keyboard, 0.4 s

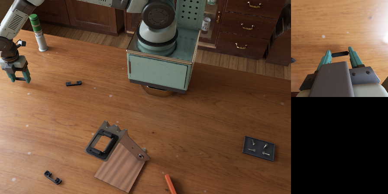R -543 967 913, 0 100 0, -100 0 9, 57. Camera 1002, 1 77 64, 100 -1 0

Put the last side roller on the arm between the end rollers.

> d45 r30 s48 e13 x7
